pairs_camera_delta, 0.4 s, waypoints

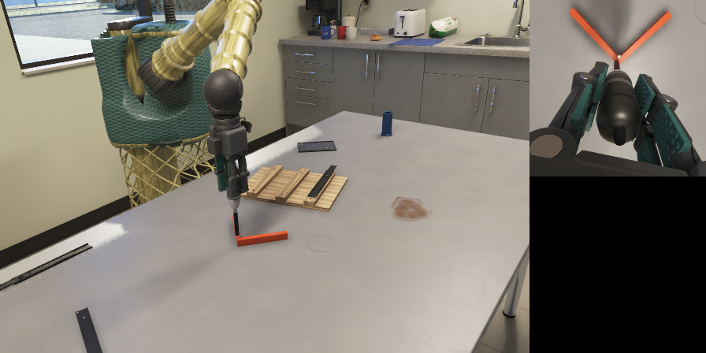R -77 19 1015, 6 90 42, 64 29 -71, 33. Base. Camera 1374, -6 -91 -42

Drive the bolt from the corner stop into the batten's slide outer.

position x=+8 y=-1 z=+7 rotation rx=+0.0 ry=+0.2 rz=-0.5 grip=-9 | base forward=+0 left=+0 turn_left=+0.0
